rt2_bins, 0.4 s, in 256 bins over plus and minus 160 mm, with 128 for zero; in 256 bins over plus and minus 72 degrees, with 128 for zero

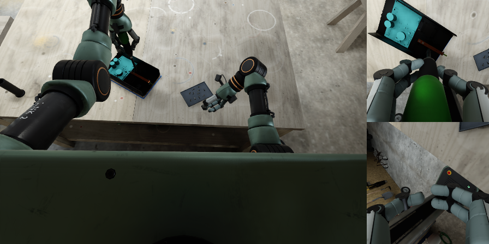R 430 -91 152, -31 61 -73, 34 -65 -68, 9, tips 0 -14 129, 12 12 131, -12 12 131. L 663 239 257, -1 2 -100, -7 -100 -2, 20, tips 0 22 145, 12 -14 146, -12 -17 146. Base. Camera 112 1 830, 36 0 -93, 1 -100 0

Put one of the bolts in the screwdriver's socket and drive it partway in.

0 128 128 128 128 128 128 237 128 128 128 128 128 128 128 128 128 129 129 123 128 128 128 245 128 128 128 128 128 128 128 128 128 128 128 128
